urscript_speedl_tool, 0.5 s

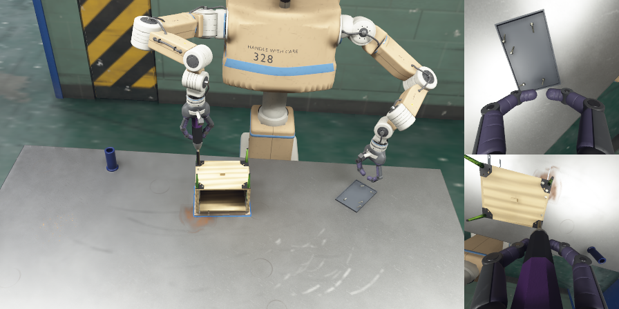R -91 1133 1371, -1 100 4, -98 0 -22, 26, tips 0 -25 145, 0 17 146. L 552 1364 1419, -12 99 -7, -57 -1 82, 13, tips 0 15 130, 0 -15 130. Base. Camera 1416, 2 66 75, 100 -3 0

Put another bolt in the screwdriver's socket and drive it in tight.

speedl(in_tool([0.000, 0.000, 0.007, 0.00, 0.00, 0.00]), a=5) # right
rq_move(233) # right
set_thumb([0.000, 0.000, 0.000]) # right
set_index([0.000, 0.000, 0.000]) # right
speedl(in_tool([0.000, 0.000, 0.000, 0.00, 0.00, 0.00]), a=5) # left
rq_move(229) # left
set_thumb([0.000, 0.000, 0.000]) # left
set_index([0.000, 0.000, 0.000]) # left
set_base([0.000, 0.000, 0.000])
